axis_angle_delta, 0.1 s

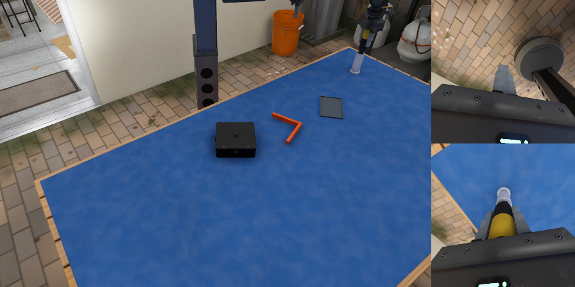R 639 -105 159, 1 0 -100, 35 -94 0, 36. L 418 300 132, 0 0 -100, -53 -85 0, 0. Base. Camera -159 -1459 873, 4 71 -70, 100 -7 -2

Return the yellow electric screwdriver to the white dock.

right position: -0.1 -0.1 -1.1; rotation: -0.65 0.76 0.01 0.7; gripper: 5.8
left position: 0.2 0.0 -0.1; rotation: -0.07 0.99 0.09 0.2; gripper: 0.0
